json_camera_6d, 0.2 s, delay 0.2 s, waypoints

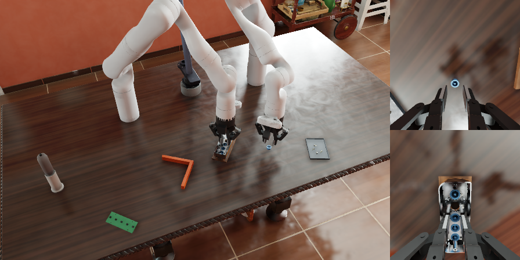R 124 40 1498, 4 71 70, 93 22 -28, 21. L 306 38 1476, 4 71 70, -90 -28 33, 30. Camera 1132, -4 -71 -70
{"right": {"position": [0.124, 0.040, 1.498], "rotation": [0.359, -0.664, 0.656, 0.932, 0.223, -0.285], "gripper": 0.021}, "left": {"position": [0.306, 0.038, 1.476], "rotation": [-0.429, 0.648, -0.629, -0.902, -0.278, 0.329], "gripper": 0.030}}

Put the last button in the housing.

{"right": {"position": [0.106, 0.021, 1.458], "rotation": [0.359, -0.664, 0.656, 0.932, 0.223, -0.285], "gripper": 0.021}, "left": {"position": [0.305, 0.056, 1.489], "rotation": [-0.434, 0.643, -0.632, -0.901, -0.284, 0.329], "gripper": 0.030}}
